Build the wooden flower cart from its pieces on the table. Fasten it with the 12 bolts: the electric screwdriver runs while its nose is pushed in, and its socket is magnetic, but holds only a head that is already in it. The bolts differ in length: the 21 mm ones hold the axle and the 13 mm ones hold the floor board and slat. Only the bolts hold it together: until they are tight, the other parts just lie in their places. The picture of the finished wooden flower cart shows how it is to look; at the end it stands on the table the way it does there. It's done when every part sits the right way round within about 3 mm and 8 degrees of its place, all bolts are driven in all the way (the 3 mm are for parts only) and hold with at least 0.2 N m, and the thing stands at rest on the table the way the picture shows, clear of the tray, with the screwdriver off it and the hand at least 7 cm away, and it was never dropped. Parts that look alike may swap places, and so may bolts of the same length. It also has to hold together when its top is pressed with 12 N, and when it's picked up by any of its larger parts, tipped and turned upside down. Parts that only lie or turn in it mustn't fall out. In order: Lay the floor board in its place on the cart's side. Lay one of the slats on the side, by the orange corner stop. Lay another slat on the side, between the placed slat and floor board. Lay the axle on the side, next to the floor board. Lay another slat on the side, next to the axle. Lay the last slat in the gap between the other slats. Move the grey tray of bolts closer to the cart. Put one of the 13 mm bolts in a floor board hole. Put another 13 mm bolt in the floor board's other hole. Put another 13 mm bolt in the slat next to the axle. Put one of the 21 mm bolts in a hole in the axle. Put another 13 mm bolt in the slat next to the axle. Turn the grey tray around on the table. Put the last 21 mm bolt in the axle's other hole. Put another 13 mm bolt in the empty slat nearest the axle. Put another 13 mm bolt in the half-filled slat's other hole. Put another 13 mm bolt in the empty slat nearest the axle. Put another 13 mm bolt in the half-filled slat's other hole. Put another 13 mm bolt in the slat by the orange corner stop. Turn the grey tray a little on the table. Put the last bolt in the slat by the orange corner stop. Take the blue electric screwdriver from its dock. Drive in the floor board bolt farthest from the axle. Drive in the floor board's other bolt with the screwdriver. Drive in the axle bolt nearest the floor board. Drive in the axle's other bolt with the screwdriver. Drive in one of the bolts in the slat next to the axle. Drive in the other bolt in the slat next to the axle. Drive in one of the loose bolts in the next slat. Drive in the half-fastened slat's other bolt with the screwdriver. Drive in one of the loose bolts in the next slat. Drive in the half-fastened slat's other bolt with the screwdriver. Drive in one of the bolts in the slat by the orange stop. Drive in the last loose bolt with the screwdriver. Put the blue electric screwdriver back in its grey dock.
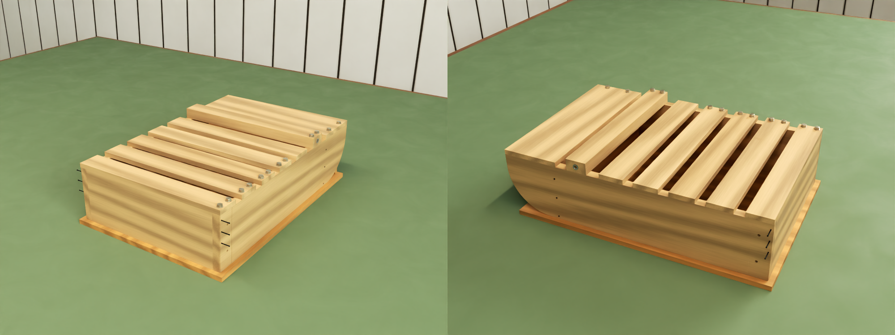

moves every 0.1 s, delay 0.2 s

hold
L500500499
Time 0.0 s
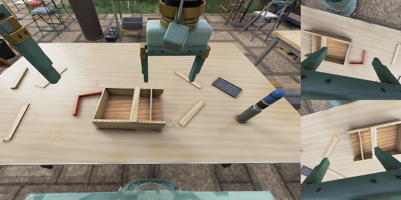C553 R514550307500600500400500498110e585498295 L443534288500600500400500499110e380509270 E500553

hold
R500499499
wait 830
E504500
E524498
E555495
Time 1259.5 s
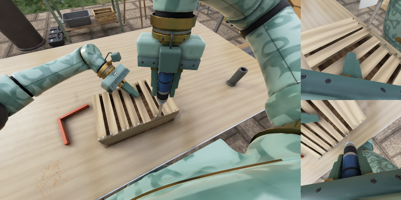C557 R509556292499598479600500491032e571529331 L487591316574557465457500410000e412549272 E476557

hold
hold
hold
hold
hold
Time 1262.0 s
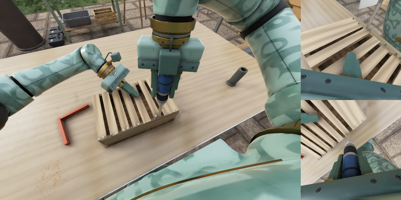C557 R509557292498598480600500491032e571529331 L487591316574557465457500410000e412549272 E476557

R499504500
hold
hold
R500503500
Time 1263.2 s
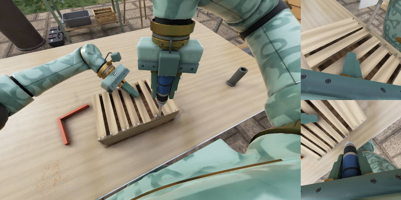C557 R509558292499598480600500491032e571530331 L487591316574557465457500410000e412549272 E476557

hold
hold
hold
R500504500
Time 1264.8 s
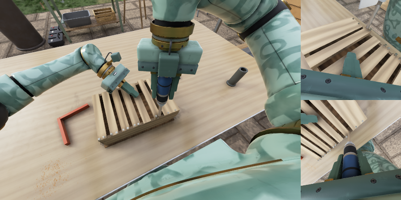C557 R509559292499598480600500491032e571530332 L487591316574557465457500410000e412549272 E476557

hold
R500504500
hold
hold
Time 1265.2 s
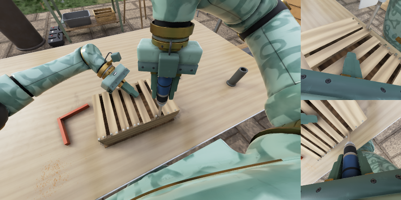C557 R509559292499598480600500491032e571530331 L487591316574557465457500410000e412549272 E476557

hold
hold
R500504500
hold
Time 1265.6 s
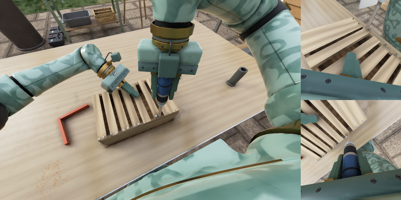C557 R509559292499598480600500491032e571530331 L487591316574557465457500410000e412549272 E476557

hold
hold
hold
R500504500
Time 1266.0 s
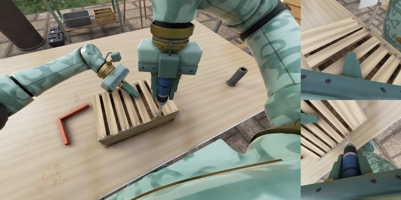C557 R509559292498598480600500491032e571531331 L487591316574557465457500410000e412549272 E476557

hold
hold
hold
hold
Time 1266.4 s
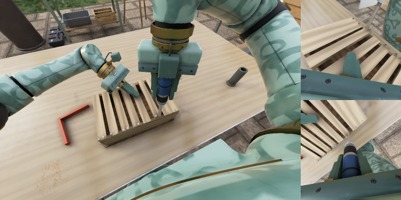C557 R509559292498598480600500491032e571531331 L487591316574557465457500410000e412549272 E476557

R499504500
R499504500
hold
hold
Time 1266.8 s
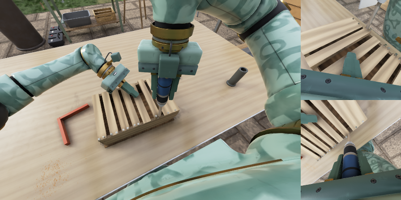C557 R509559292499598480600499491032e571530331 L487591316574557465457500410000e412549272 E476557

hold
Re508490498
hold
hold
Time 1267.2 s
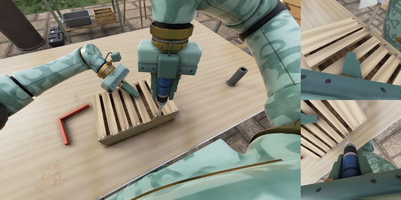C557 R509559292499598480600499491032e572529331 L487591316574557465457500410000e412549272 E476557

hold
hold
hold
R500502500
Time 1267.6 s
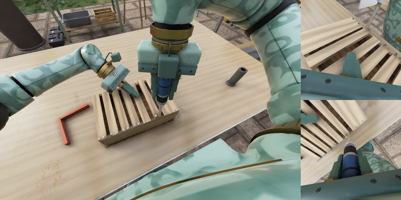C557 R509559292499598480600499491032e573527331 L487591316574557465457500410000e412549272 E476557

R500500500
R500498500
R500495500
R500492500
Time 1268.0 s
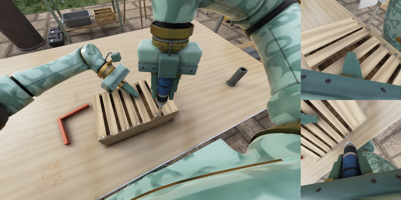C557 R509559292498598480600500491032e573527331 L487591316574557465457500410000e412549272 E476557

R500489499
R497490497
R495492496
R493495496
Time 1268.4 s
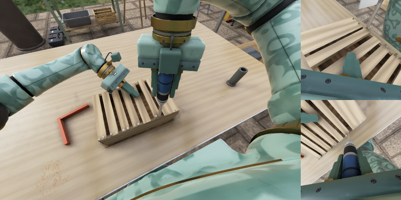C557 R509555292498598479600500491032e572525331 L487591316574557465457500410000e412549272 E476557

R492498495
R493500495
R495500496
R497499498
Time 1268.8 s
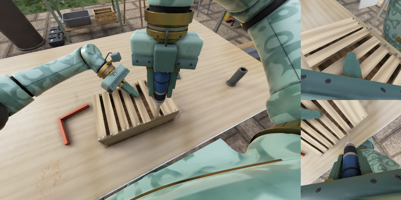C557 R506554290499598480600500491032e567524331 L487591316574557465457500410000e412549272 E476557

hold
hold
hold
hold
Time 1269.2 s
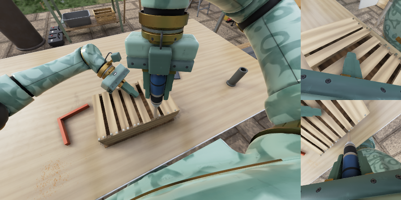C557 R505554289498598479600500491032e566524331 L487591316574557465457500410000e412549272 E476557

hold
hold
hold
hold
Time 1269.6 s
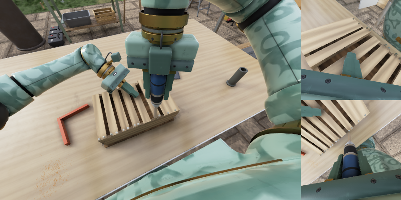C557 R505554289498598479600500491032e566524331 L487591316574557465457500410000e412549272 E476557

hold
hold
hold
hold
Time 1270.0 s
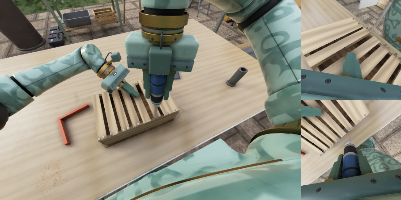C557 R505554289498598479600500491032e566524331 L487591316574557465457500410000e412549272 E476557

hold
hold
hold
hold
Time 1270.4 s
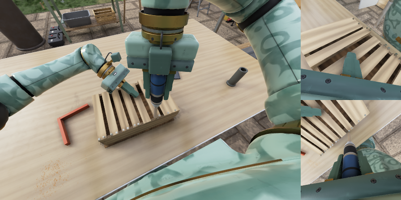C557 R505554289498598479600500491032e566524331 L487591316574557465457500410000e412549272 E476557

hold
hold
hold
hold
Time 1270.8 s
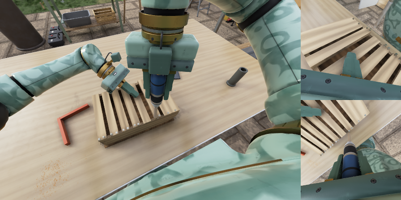C557 R505554289498598479600500491032e566524331 L487591316574557465457500410000e412549272 E476557

hold
hold
hold
hold
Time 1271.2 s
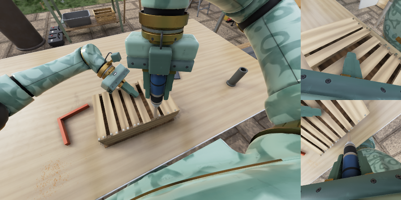C557 R505554289498598479600500491032e566524331 L487591316574557465457500410000e412549272 E476557

hold
hold
hold
hold
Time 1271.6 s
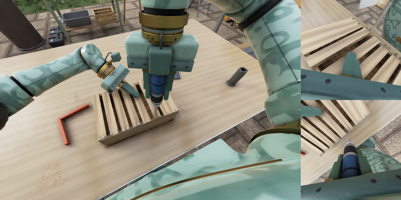C557 R505554289498598479600500491032e566524331 L487591316574557465457500410000e412549272 E476557

hold
hold
hold
hold
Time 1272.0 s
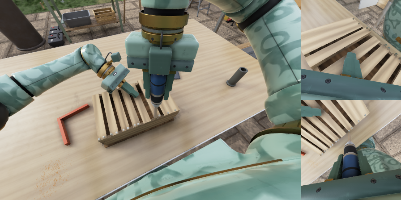C557 R505554289498598479600500491032e566524331 L487591316574557465457500410000e412549272 E476557

hold
hold
hold
hold
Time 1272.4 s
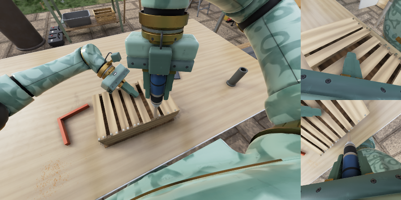C557 R505554289498598479600500491032e566524331 L487591316574557465457500410000e412549272 E476557

hold
hold
hold
hold
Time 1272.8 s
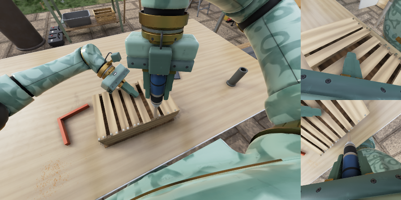C557 R505554289498598479600500491032e566524331 L487591316574557465457500410000e412549272 E476557

hold
hold
hold
hold
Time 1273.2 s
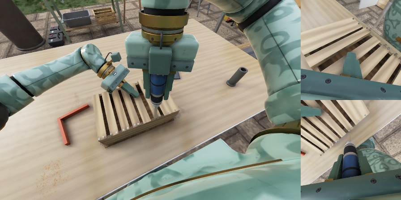C557 R505554289498598479600500491032e566524331 L487591316574557465457500410000e412549272 E476557

hold
hold
hold
hold
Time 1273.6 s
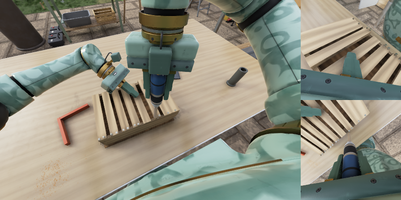C557 R505554289498598479600500491032e566524331 L487591316574557465457500410000e412549272 E476557

hold
hold
hold
hold
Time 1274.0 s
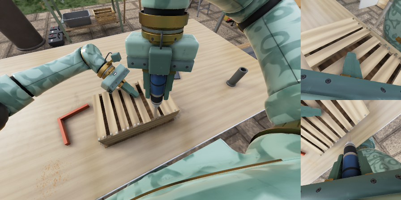C557 R505554289498598479600500491032e566524331 L487591316574557465457500410000e412549272 E476557

hold
hold
hold
hold
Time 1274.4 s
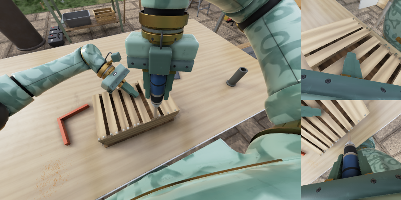C557 R505554289498598479600500491032e566524331 L487591316574557465457500410000e412549272 E476557

hold
hold
hold
hold
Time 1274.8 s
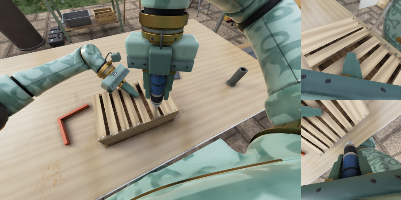C557 R505554289498598479600500491032e566524331 L487591316574557465457500410000e412549272 E476557

hold
hold
hold
hold
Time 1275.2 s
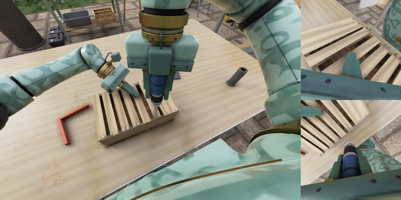C557 R505554289498598479600500491032e566524331 L487591316574557465457500410000e412549272 E476557

hold
hold
hold
hold
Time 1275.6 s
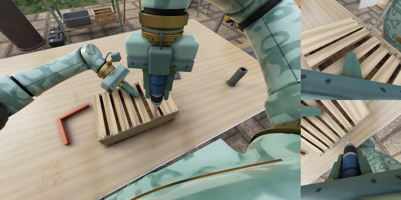C557 R505554289498598479600500491032e566524331 L487591316574557465457500410000e412549272 E476557

hold
hold
hold
hold
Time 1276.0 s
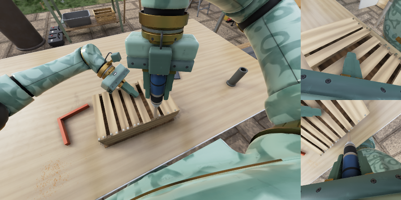C557 R505554289498598479600500491032e566524331 L487591316574557465457500410000e412549272 E476557

hold
hold
hold
hold
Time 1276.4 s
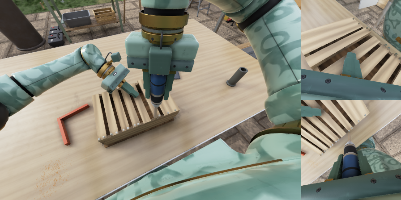C557 R505554289498598479600500491032e566524331 L487591316574557465457500410000e412549272 E476557

hold
hold
hold
hold
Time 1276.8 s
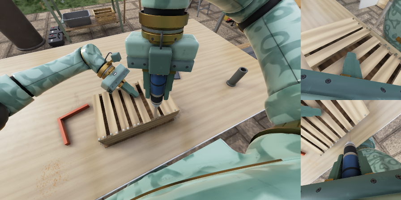C557 R505554289498598479600500491032e566524331 L487591316574557465457500410000e412549272 E476557

hold
hold
hold
hold
